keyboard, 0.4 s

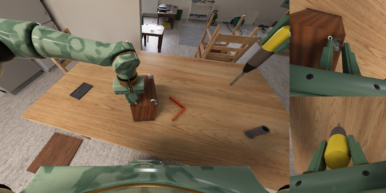R 388 143 299, -9 100 -1, -13 0 99, 37. L -58 369 249, 0 100 -1, -100 0 -7, 17. Base. Head 0 54. Camera 584, 0 81 59, 100 0 0

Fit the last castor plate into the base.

R> x37 L> a1 f3 e1 x3
